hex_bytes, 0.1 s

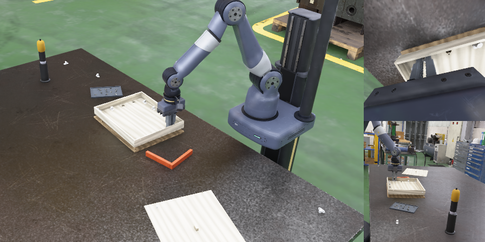R 7 1018 1564, 0 100 0, -77 0 -64, 9. Base. Camera 1062, 3 54 84, 100 -5 0

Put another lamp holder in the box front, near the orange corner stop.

8057FD803800800800C74800800800
